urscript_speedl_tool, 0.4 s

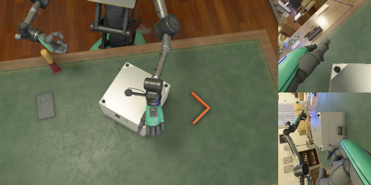R -349 997 650, 94 -31 14, 31 64 -70, 13, tips 18 27 107, 17 66 108, 7 44 74, -10 40 66, -22 39 60. L 44 1084 270, 0 100 0, -5 0 100, 0, tips 64 -95 80, 23 -80 105, 5 -84 111, -13 -78 106, -32 -69 91. Base. Camera 1296, 0 93 36, 100 0 0

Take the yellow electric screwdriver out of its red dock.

speedl(in_tool([0.014, -0.012, 0.001, 0.00, 0.00, 0.00]), a=5) # right
rq_move(221) # right
set_thumb([0.000, 0.000, 0.000]) # right
set_index([0.000, 0.000, 0.000]) # right
set_middle([0.000, 0.000, 0.000]) # right
set_ring([0.000, 0.000, 0.000]) # right
set_little([0.000, 0.000, 0.000]) # right
speedl(in_tool([0.020, 0.040, -0.019, 0.00, 0.08, 0.12]), a=5) # left
rq_move(255) # left
set_thumb([0.000, 0.000, 0.000]) # left
set_index([0.000, 0.000, 0.000]) # left
set_middle([0.000, 0.000, 0.000]) # left
set_ring([0.000, 0.000, 0.000]) # left
set_little([0.000, 0.000, 0.000]) # left
set_base([0.000, 0.000, 0.000])
